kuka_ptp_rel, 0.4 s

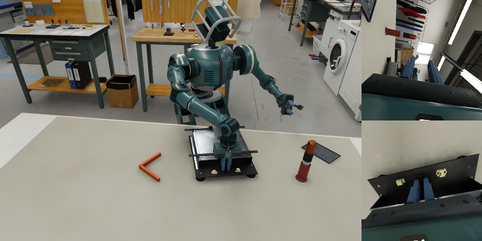R joints 92 20 -104 45 -79 81 41, 628 -216 42, 1 -1 -100, -28 -96 0, 12. L joints -17 46 1 122 3 12 -47, 464 253 148, 84 -48 26, -22 14 97, 33. Torso joints 269. Base. Camera 1363 -692 822, -80 29 -53, 36 93 -2

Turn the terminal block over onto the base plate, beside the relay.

R: PTP_REL {A1 -0.03, A2 -0.11, A3 0.02, A4 -0.27, A5 0.01, A6 0.03, A7 -0.15}
R: GRIP(8.5)
